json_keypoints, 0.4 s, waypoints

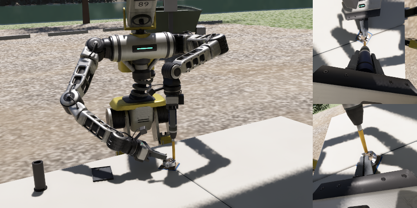R 466 -38 802, 0 90 -44, 100 0 0, 2. L 472 4 944, 0 1 -100, -94 34 1, 33. Base. Camera 1839 -477 1435, -92 28 -27, 30 95 -3
{"right": {"points": [465.1, -145.4, 854.8, 454.6, -37.7, 801.7, 476.4, -37.8, 801.7]}, "left": {"points": [472.8, 3.4, 1064.0, 447.7, 13.2, 944.1, 497.1, -4.9, 943.9]}, "base": [0.0, 0.0, 0.000]}

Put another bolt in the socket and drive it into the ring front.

{"right": {"points": [466.2, -149.6, 858.4, 456.0, -41.2, 807.1, 476.0, -41.1, 807.2]}, "left": {"points": [471.9, -4.2, 1099.3, 462.5, -0.3, 979.4, 481.3, -7.2, 979.3]}}
